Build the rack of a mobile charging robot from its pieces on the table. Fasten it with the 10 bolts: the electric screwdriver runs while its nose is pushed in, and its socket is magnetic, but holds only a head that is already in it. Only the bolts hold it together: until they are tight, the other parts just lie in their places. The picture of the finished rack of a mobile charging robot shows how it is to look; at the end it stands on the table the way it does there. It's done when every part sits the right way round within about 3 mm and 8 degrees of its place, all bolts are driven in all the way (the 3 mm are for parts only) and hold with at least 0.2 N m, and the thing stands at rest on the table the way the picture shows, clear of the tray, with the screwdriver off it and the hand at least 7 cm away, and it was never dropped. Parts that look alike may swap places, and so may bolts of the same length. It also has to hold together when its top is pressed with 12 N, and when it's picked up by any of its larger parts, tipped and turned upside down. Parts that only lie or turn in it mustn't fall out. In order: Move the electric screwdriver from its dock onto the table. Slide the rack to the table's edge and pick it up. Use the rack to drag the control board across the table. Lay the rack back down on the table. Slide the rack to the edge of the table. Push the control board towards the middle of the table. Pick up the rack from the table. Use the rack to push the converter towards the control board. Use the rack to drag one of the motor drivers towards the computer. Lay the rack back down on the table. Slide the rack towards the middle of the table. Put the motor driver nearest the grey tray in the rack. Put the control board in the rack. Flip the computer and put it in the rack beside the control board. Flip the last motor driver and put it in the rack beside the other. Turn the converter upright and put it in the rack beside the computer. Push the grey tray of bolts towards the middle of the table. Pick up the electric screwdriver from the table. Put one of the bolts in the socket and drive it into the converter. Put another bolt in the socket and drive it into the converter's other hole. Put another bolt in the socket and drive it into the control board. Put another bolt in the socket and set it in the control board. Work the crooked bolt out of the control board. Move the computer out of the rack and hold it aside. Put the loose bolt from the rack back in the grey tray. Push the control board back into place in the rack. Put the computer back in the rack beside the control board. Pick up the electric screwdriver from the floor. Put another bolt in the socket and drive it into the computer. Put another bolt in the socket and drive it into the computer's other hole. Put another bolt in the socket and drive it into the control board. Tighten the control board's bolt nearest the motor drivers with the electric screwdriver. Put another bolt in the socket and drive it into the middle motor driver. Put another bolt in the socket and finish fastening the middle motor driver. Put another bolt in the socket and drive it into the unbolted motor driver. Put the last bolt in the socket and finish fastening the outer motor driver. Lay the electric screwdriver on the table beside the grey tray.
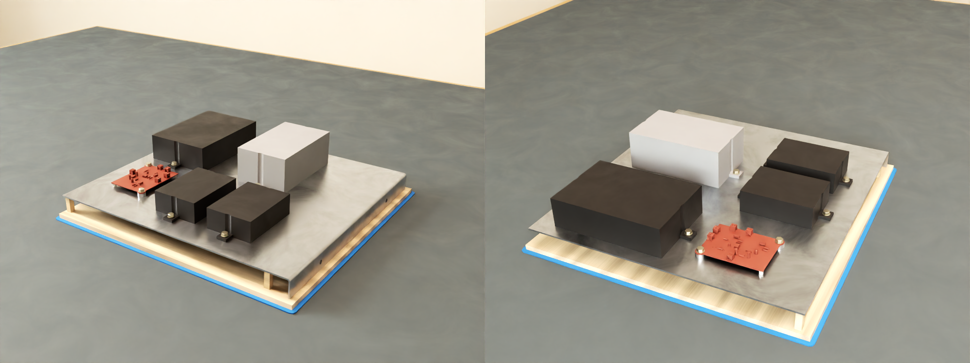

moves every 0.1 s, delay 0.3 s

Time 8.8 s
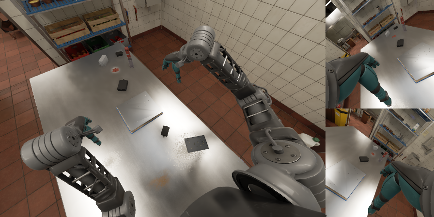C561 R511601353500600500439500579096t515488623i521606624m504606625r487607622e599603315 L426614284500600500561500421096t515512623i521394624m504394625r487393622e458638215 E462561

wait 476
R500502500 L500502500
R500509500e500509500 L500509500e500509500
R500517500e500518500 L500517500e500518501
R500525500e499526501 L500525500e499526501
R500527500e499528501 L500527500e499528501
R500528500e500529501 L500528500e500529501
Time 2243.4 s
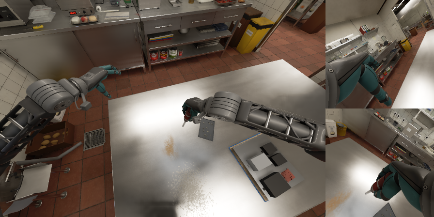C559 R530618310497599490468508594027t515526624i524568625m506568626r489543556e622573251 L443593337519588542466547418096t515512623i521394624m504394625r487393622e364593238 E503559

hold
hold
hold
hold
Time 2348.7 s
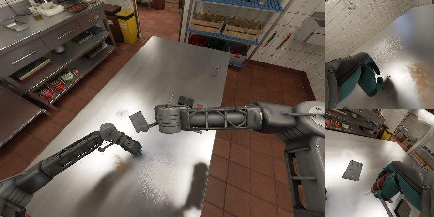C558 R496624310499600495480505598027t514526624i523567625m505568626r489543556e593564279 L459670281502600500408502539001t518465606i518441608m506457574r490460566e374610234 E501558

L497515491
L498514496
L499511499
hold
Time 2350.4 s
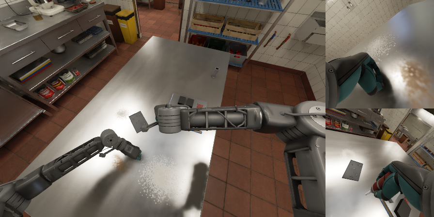C558 R496624310499600495480505598027t514526624i523567625m505568626r489543556e593564279 L458679276502600500408502539000t518461606i519445608m506457574r490460566e374611230 E501558

Lt500498498i500503498m500500499r500500499
Lt500497497i501504497m500500497r500500497
Lt500497498
Li501504498m500500497r500500497
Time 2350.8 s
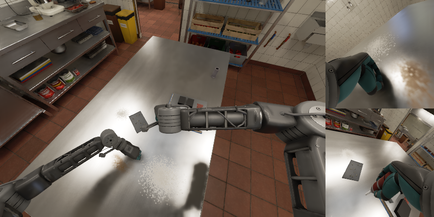C558 R496624310499600495480505598027t514526624i523567625m505568626r489543556e593564279 L458679276502600500408502539000t518460606i519447608m506457574r490460566e373611230 E501558

Lt501496498m500500497r500500497
Li501505497m500500497
Lt501495498m500500497r500500497
Li501506496m500500497
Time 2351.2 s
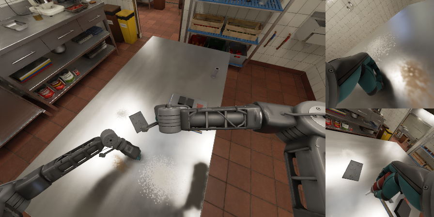C558 R496624310499600495480505598027t514526624i523567625m505568626r489543556e593564279 L458679277502600500408502539000t518460606i519448608m506457571r490460563e373611230 E501558

Lm500500497r500499497
Li500505497m500500497
L500497500r500499498
L500494500t500496498m500499498r500499498
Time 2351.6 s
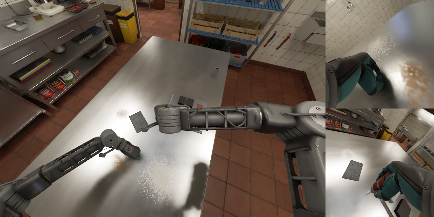C558 R496624310499600495480505598027t514526624i523567625m505568626r489543556e593564279 L458679276502600500408502539000t518460606i520448608m506456567r490459559e374611230 E501558

L499491501i501504498
L500489501t500497498
L500492500r500500501
Lm500500501
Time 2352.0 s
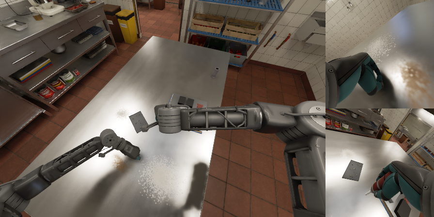C558 R496624310499600495480505598027t514526624i523567625m505568626r489543556e593564279 L458677276502600500408502539000t518460606i519448608m507456564r490458556e373610230 E501558

L500500500t500497499i500503498
Lm500500502r500500501
hold
hold
